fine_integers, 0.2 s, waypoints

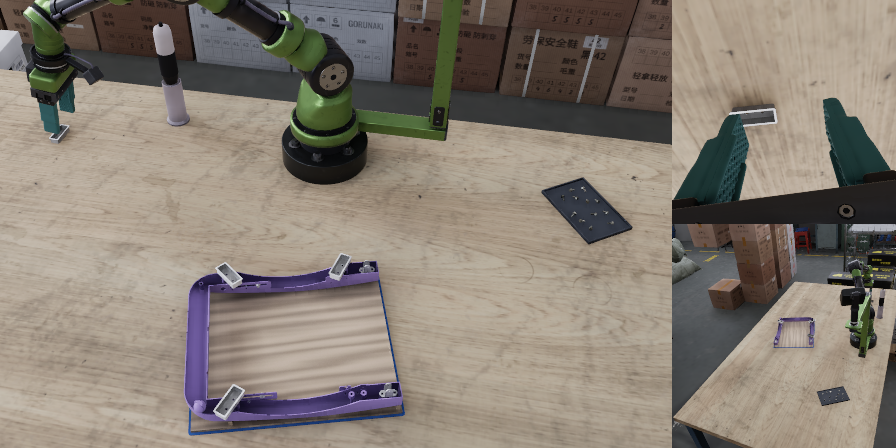R 75 -511 85, 1 -16 -99, 100 1 1, 58. Camera 1114 230 961, -69 -13 -71, -18 98 0
7460,-51125,8542,21188,21477,-1658,5763

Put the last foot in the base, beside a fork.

3828,-54648,4294,21876,20768,-1763,5763
